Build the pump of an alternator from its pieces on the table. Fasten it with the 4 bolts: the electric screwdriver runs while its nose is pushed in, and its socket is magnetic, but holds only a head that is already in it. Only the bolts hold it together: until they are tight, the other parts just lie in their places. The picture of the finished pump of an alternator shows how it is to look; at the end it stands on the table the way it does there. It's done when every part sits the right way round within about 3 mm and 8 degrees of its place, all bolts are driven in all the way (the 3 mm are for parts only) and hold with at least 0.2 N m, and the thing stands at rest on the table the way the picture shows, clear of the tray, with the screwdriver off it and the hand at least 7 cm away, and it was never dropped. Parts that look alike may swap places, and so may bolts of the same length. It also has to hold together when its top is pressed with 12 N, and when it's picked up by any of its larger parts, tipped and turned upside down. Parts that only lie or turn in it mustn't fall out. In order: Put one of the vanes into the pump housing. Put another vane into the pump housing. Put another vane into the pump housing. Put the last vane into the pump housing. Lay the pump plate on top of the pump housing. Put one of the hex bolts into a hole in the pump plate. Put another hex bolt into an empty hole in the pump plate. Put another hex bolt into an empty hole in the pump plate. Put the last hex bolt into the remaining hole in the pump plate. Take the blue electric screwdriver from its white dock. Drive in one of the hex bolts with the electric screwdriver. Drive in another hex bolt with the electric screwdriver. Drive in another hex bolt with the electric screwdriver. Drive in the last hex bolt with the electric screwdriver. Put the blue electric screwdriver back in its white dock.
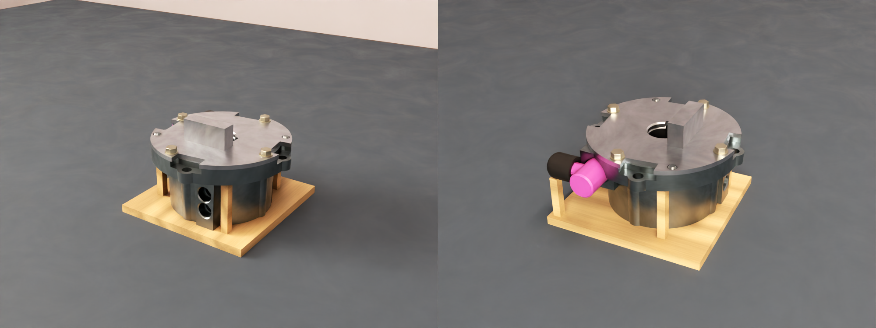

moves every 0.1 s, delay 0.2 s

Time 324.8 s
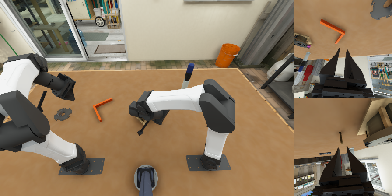C549 R519648339549569553426500568021 L401621352531587539420501561020

R502508502501500499507
R501510502500500499504
R501510502
R500508502500499500496
R500506501
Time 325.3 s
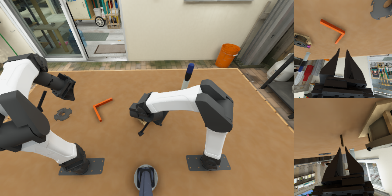C549 R519652340550568553427500568013 L401621352531587539420501561020

hold
hold
R500501501501500499497
hold
R501501501500500500497
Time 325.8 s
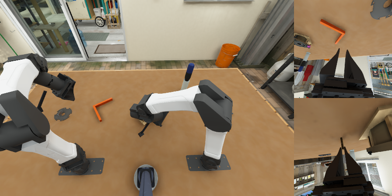C549 R519653340549569554426500568004 L401621352531587539420501561020

R501501501500500500500
hold
R500501501500500500504
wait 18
R500497500
R499492500499500501500
R495483503496499503500
R491475507492497506500
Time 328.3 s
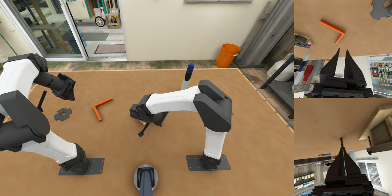C549 R519653340550568554426501567004 L401621352531587539420501561020

R484470513488493508500
R477467518483489510500
R470467522480483511500
R467472525479477511500
R467480526480473511500
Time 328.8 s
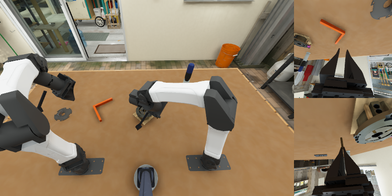C549 R512640345537582545420503560004 L401621352531587539420501561020

R468488526481470510500
R471496524484471509500
R476502521488473508500
R484507517492479507500
R490509514494485505500
